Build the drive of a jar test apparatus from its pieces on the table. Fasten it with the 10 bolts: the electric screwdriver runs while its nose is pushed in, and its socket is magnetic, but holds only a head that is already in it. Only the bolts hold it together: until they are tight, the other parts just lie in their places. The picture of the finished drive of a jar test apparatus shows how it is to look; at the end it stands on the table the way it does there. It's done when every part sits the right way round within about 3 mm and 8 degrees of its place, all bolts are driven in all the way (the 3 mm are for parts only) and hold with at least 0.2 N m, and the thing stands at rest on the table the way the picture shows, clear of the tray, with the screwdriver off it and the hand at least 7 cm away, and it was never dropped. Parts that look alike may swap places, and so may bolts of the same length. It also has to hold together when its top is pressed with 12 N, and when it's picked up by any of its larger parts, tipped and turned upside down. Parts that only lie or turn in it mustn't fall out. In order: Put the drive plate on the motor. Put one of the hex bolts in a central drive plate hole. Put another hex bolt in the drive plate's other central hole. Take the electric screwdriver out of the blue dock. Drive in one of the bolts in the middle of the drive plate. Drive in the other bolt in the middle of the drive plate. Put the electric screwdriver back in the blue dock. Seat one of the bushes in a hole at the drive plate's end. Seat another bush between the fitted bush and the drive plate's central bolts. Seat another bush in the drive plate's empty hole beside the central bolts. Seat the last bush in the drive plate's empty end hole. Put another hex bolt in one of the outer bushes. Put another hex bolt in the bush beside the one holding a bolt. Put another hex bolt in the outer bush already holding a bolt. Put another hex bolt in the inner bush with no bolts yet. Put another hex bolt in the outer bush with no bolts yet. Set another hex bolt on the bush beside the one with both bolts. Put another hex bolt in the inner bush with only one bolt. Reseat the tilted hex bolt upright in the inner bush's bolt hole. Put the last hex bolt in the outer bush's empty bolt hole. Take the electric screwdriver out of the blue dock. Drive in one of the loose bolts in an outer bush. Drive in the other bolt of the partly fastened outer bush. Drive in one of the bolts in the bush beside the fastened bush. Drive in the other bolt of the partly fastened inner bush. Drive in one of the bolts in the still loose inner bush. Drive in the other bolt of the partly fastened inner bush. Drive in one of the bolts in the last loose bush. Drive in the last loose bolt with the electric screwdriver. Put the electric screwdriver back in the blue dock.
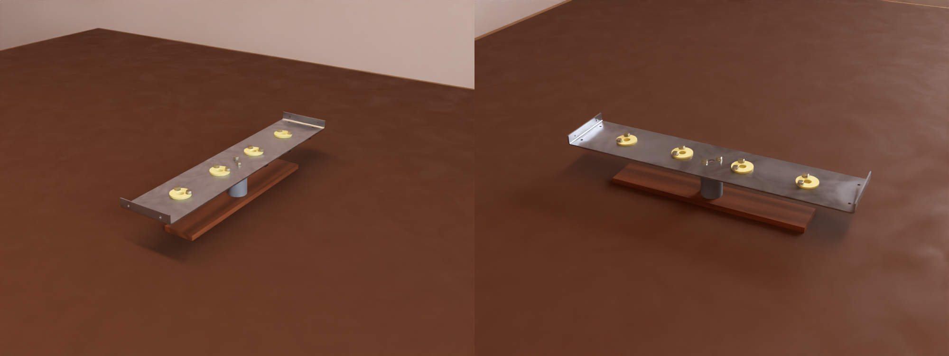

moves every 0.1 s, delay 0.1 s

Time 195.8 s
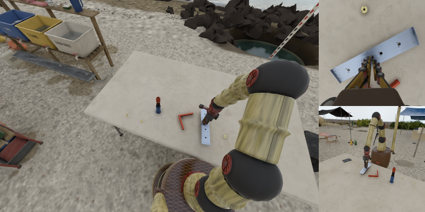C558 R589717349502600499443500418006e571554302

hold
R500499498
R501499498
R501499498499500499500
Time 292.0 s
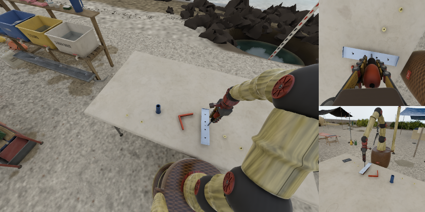C558 R595690346499600499503499400031e569541282

hold
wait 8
R499498499
R496498498
R492499497
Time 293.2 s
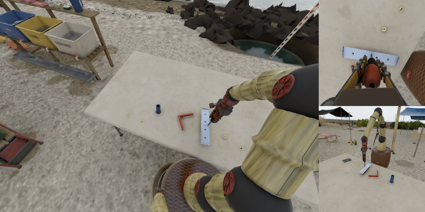C558 R595690346499600499503499400031e569541282

R492500498
R494500498
hold
hold
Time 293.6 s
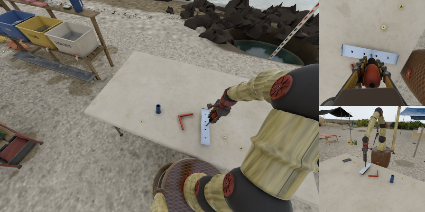C558 R592691345499600499503499400031e568541282

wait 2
R500498499
hold
R500499499
R500500500
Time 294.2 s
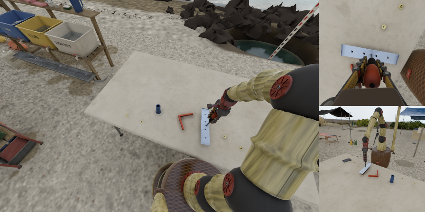C558 R592691345499600499503499400031e568541282

R500502500500503500500
R500501499501510500500
R500500499501516500500
R500500499501519500500
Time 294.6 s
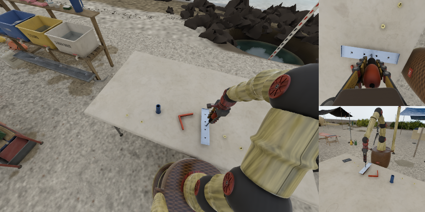C558 R592692345499600499496499400031e568542283

R500500499500519500500
R500500499500519500500
R499500499501516500500
R499499499501509500500
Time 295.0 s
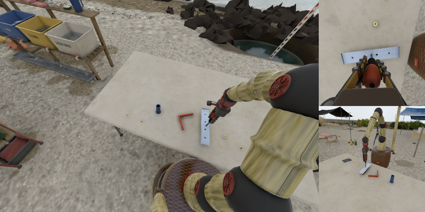C558 R593692345498600499469498405031e568542283

R500499499
hold
hold
hold
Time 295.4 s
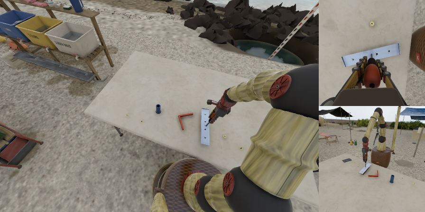C558 R593692345498600499462499408031e568542283

hold
R499500498
R499499498
R499499498
hold
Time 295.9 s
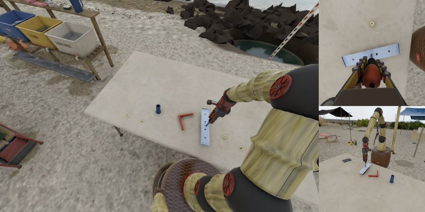C558 R593692345499600500462499408031e568542283

hold
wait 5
R499499498
hold
hold
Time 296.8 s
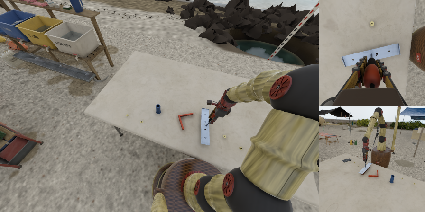C558 R592692345499600500462500408031e568541282

hold
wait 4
R499499498
hold
hold
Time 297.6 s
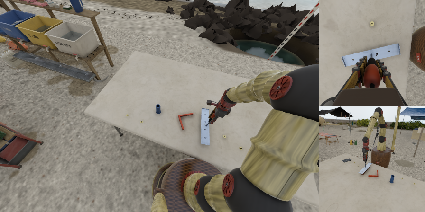C558 R592692345499600500462500408031e568541282

hold
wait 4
R500501498
R500503498
R499505498
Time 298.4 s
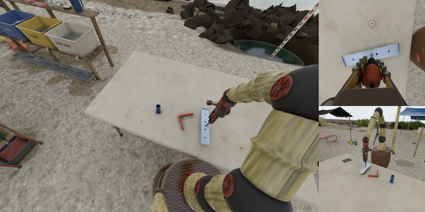C558 R592692345499600501462500408031e568541282

R499505499
hold
R500503499
R500504498
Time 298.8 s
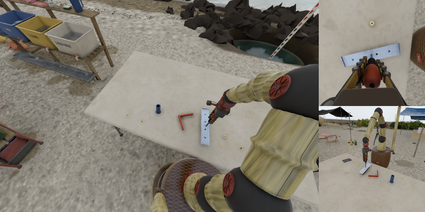C558 R592693345499600500462500408031e568542283

hold
hold
hold
hold
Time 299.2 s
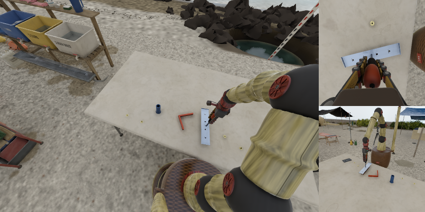C558 R593693345499600500462500408031e568542283

hold
hold
hold
hold
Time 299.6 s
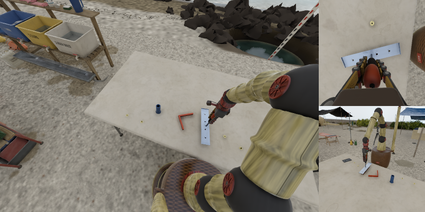C558 R593694345499600500462500408031e568542283

hold
R499503498
hold
hold
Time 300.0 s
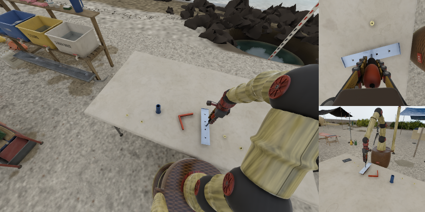C558 R593694345499600500462500408031e568542283

hold
hold
hold
hold
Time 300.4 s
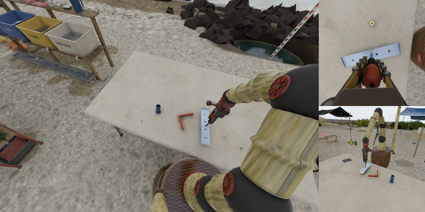C558 R593694345499600500462500408031e568542283

hold
hold
hold
hold
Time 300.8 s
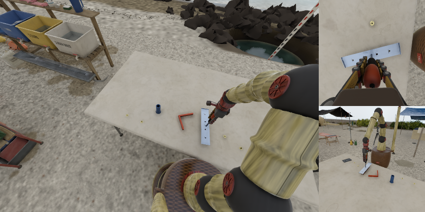C558 R592694345499600500462500408031e568542283

hold
hold
hold
R499503498
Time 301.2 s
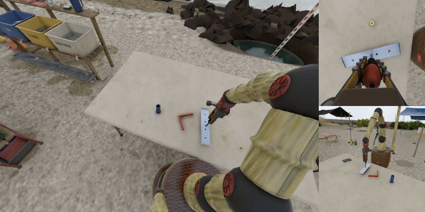C558 R592694345499600500462500408031e568542283

R499505498
R500505498
hold
hold
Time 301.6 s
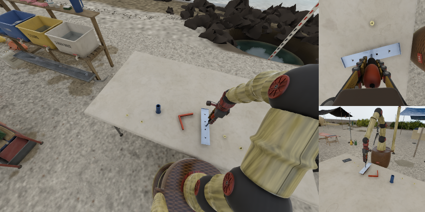C558 R593694345499600500462500408031e569542284

hold
hold
hold
hold
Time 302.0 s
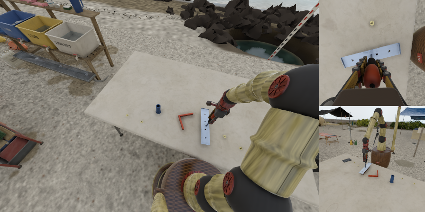C558 R593694345499600500462500408031e569542284

hold
hold
hold
hold
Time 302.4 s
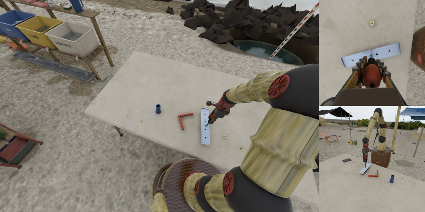C558 R593694345499600500462500408031e569542284

hold
hold
hold
hold
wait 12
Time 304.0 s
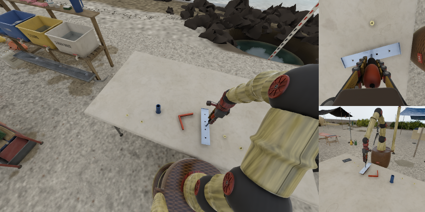C558 R593694345499600500462500408031e569542284

hold
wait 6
R500503499
R501498501498500501500
R502496505495500501500
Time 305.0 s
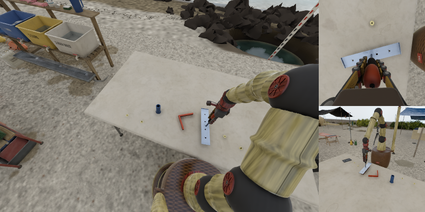C558 R593694345498600500462499408031e569542284

R503498510491500502500
R504500514488500502500
R504501517486500502500
R503501518487500502500
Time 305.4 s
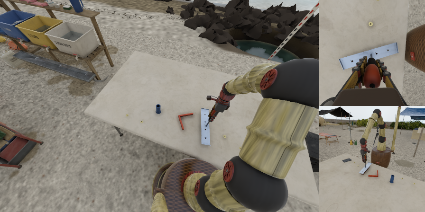C558 R594694349495598483462482409031e571546292

R503502517487500502500
R503502516488500502500
R503503514488500502500
R503501512490500502500
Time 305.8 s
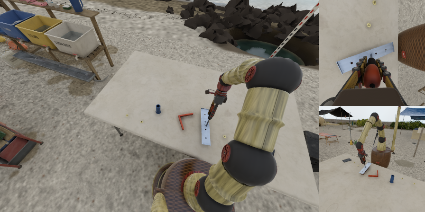C558 R595695356492592461463461416031e575557308

R502496509493500501500
R501494505495500501500
hold
hold
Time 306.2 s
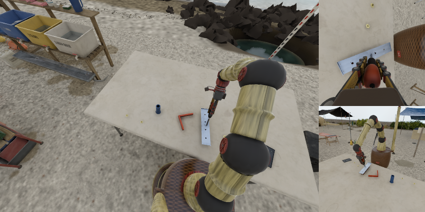C558 R595695359490587451464451421031e576565316

R500498499
hold
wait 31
R499494499
R497486499
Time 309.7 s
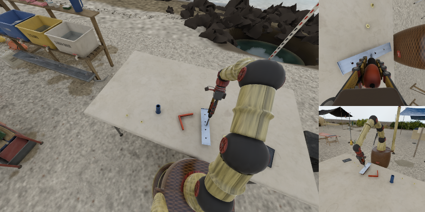C558 R595695359490587451464451421031e577565317

R490480501502500500500
R480478505503500499500
R469481507504500499500
R460484509505500499500
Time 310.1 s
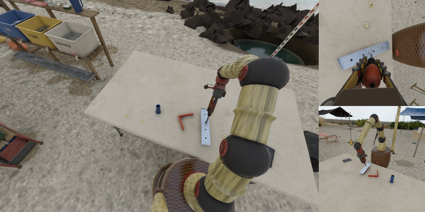C558 R591689360490588453464453419031e573561314

R455486510506500499500
R452487511507500499500
R451488511508500500500
R450488512508500500500
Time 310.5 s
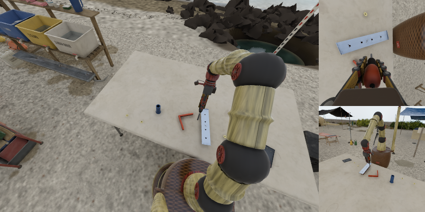C558 R573683365493592461463461416031e563555309

R451489512508500500500
R451490512508500499500
R452490512507501499500
R452489512507501500500
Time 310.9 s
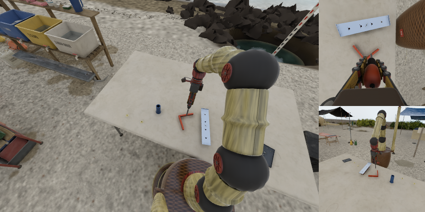C558 R552680370494596472463472412031e553550304

R452488512508500500500
R451488511508500500500
R450489511508500500500
R451489511508500500500
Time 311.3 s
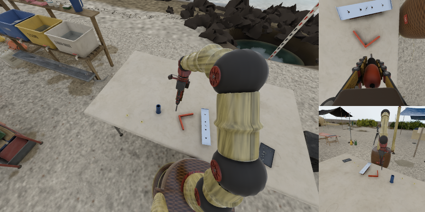C558 R531676375496598482462482409031e544547301

R453490511507500499500
R455492511507500499500
R459495510507500500500
R465499509506500500500
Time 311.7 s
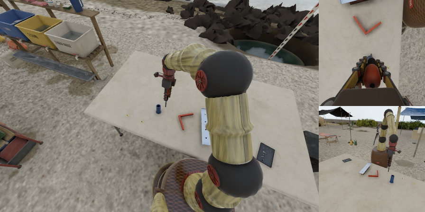C558 R510673380498600492462492408031e535547299

R475504505504500500500
R487508503
R496508501501500501500
hold
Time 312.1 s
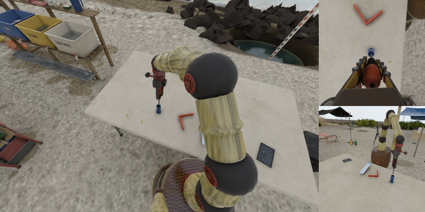C558 R499675383499600498462498407031e530549300

hold
hold
hold
hold
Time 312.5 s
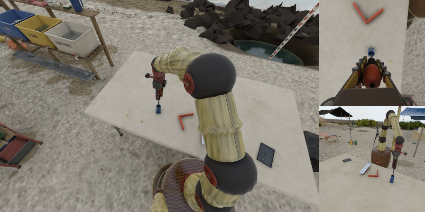C558 R498677383498600498462498407031e530549300

hold
hold
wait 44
R501499498
R501506498501500500500
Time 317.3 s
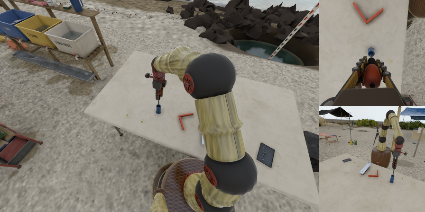C558 R498677383498600498462498407031e530549300

R500514498
R500521499
R501524499
R501525498
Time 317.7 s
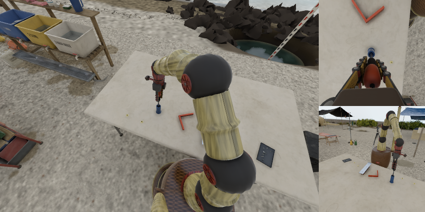C558 R498683383498600499462498407031e529552302

R501523498
R501522498
R501520499
R501517499
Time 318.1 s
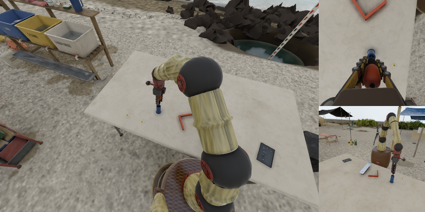C558 R498694382498600499462498407031e527557307

R500514499
R500509499
R500505499
R501501499
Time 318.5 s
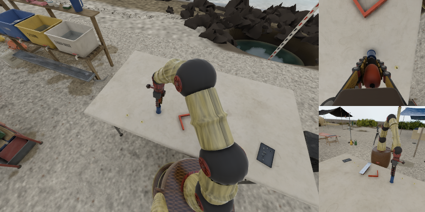C558 R498702383498600499462498407031e526560310

R501500499500500500525
hold
hold
hold
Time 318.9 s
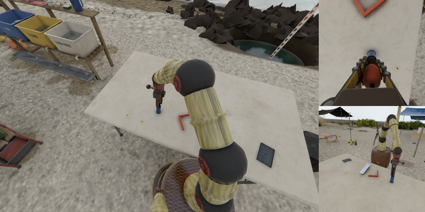C558 R498703383498600499462498408031e526561311

hold
hold
hold
hold
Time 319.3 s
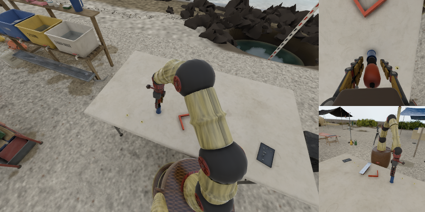C558 R498703383498600499462498407056e526561310

hold
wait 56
R500495499
R500487498
R500479498
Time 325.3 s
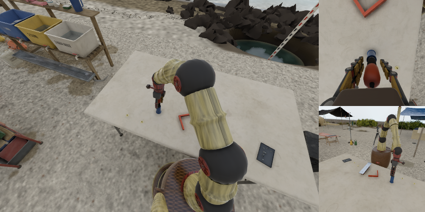C558 R498702383498600499462498408056e526561310

R501474498
R501473498
R501473499
R501473500
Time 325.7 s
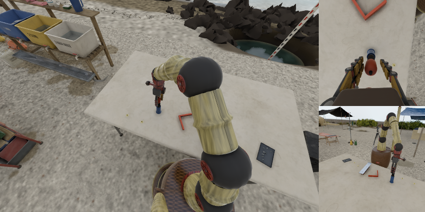C558 R498692382498600499462498407056e527556306

R501474500
R501474500
R500472500
R496473499500497500500
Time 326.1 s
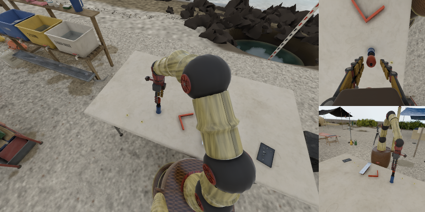C558 R498681383498600499462498407056e529552302

R488476497500491500500
R480480496500486500500
R476487496500484500500
R475494496500482500500
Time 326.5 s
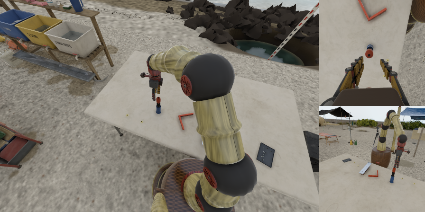C558 R491672382498600499476499403056e528548299

R475497497500482501500
R475498497500482501500
R476500496501482500500
R475500495501481500500
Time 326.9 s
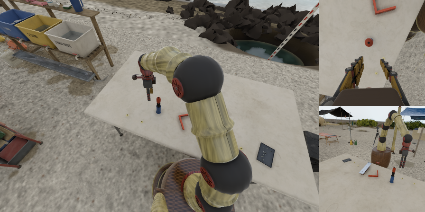C558 R480672381499600499503499400056e523550299

R474500495500481501500
R474500496500482501500
R474501497500482501500
R474500497501482500500
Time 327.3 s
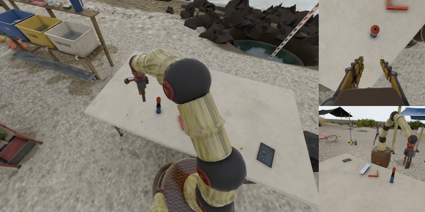C558 R469672379499600499530500405056e518552299

R474501496501482500500
R473500496500482501500
R474500495500481501500
R474501496501481500500
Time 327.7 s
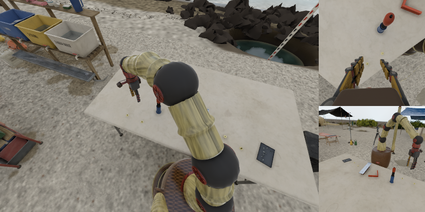C558 R457673378499600499555500416056e512555300

R474501496501482500500
R474502495500482500500
R475505496500482501500
R475511496500482501500
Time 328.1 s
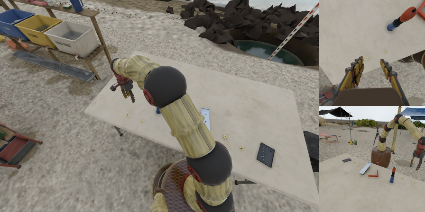C558 R446675376500600500576500435056e506558301

R475519496500482501500
R477528495501484500500
R481537496501486500500
R485543496500489501500
